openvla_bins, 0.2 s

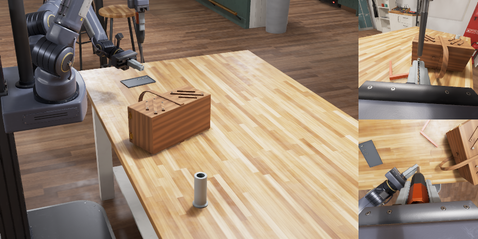R -156 -376 2042, 1 90 44, 34 41 -85, 32. L -163 -218 2126, 75 43 -50, -65 34 -68, 2. Base. Camera 1673, -1 -90 -44

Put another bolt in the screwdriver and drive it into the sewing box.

128 128 128 128 128 128 2 127 124 126 128 128 128 1 128 128 128
